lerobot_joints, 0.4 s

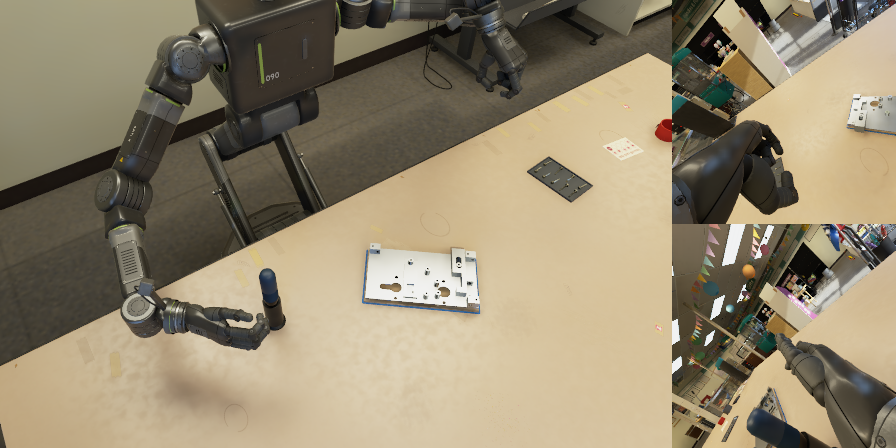R joints 29 47 -14 63 140 -64 -3, 540 -335 175, 0 100 0, 100 0 -1, 0, tips 65 95 80, 23 80 105, 4 84 111, -13 78 106, -32 69 91. L joints 75 66 -39 120 68 -102 50, 440 328 331, 0 0 -100, -98 -17 0, 14, tips 17 -26 106, 17 -68 108, 7 -43 74, -10 -40 66, -22 -39 59. Torso joints 272. Base. Camera 1074 -503 1057, -54 35 -77, 54 84 0
{"right_j1.pos": 28.6, "right_j2.pos": 46.9, "right_j3.pos": -14.2, "right_j4.pos": 63.0, "right_j5.pos": 139.6, "right_j6.pos": -63.6, "right_j7.pos": -3.3, "right_grip.pos": 0, "right_thumb_x.pos": 64.8, "right_thumb_y.pos": 95.5, "right_thumb_z.pos": 79.9, "right_index_x.pos": 23.1, "right_index_y.pos": 80.0, "right_index_z.pos": 105.1, "right_middle_x.pos": 4.3, "right_middle_y.pos": 83.8, "right_middle_z.pos": 111.4, "right_ring_x.pos": -13.0, "right_ring_y.pos": 77.8, "right_ring_z.pos": 106.0, "right_little_x.pos": -32.1, "right_little_y.pos": 68.8, "right_little_z.pos": 91.5, "left_j1.pos": 74.8, "left_j2.pos": 65.7, "left_j3.pos": -39.1, "left_j4.pos": 119.6, "left_j5.pos": 67.5, "left_j6.pos": -102.5, "left_j7.pos": 50.4, "left_grip.pos": 15, "left_thumb_x.pos": 17.2, "left_thumb_y.pos": -26.2, "left_thumb_z.pos": 106.4, "left_index_x.pos": 17.3, "left_index_y.pos": -67.5, "left_index_z.pos": 107.6, "left_middle_x.pos": 6.6, "left_middle_y.pos": -43.3, "left_middle_z.pos": 74.2, "left_ring_x.pos": -9.6, "left_ring_y.pos": -40.4, "left_ring_z.pos": 66.0, "left_little_x.pos": -21.7, "left_little_y.pos": -39.4, "left_little_z.pos": 59.2, "t1.pos": 271.7, "forward.pos": 0.0, "left.pos": 0.0, "turn_left.pos": 0.0}

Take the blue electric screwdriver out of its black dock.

{"right_j1.pos": 25.2, "right_j2.pos": 47.1, "right_j3.pos": -13.3, "right_j4.pos": 68.1, "right_j5.pos": 139.6, "right_j6.pos": -60.4, "right_j7.pos": -2.6, "right_grip.pos": 0, "right_thumb_x.pos": 64.3, "right_thumb_y.pos": 95.6, "right_thumb_z.pos": 80.0, "right_index_x.pos": 23.1, "right_index_y.pos": 80.1, "right_index_z.pos": 105.0, "right_middle_x.pos": 4.5, "right_middle_y.pos": 83.5, "right_middle_z.pos": 111.3, "right_ring_x.pos": -13.1, "right_ring_y.pos": 78.0, "right_ring_z.pos": 106.1, "right_little_x.pos": -32.0, "right_little_y.pos": 68.4, "right_little_z.pos": 91.1, "left_j1.pos": 74.8, "left_j2.pos": 65.7, "left_j3.pos": -39.1, "left_j4.pos": 119.6, "left_j5.pos": 67.6, "left_j6.pos": -102.5, "left_j7.pos": 50.4, "left_grip.pos": 15, "left_thumb_x.pos": 17.1, "left_thumb_y.pos": -26.3, "left_thumb_z.pos": 106.4, "left_index_x.pos": 17.3, "left_index_y.pos": -67.6, "left_index_z.pos": 107.6, "left_middle_x.pos": 6.6, "left_middle_y.pos": -43.2, "left_middle_z.pos": 73.4, "left_ring_x.pos": -9.6, "left_ring_y.pos": -40.5, "left_ring_z.pos": 66.1, "left_little_x.pos": -21.5, "left_little_y.pos": -39.3, "left_little_z.pos": 58.5, "t1.pos": 271.7, "forward.pos": -0.1, "left.pos": 0.2, "turn_left.pos": 0.0}
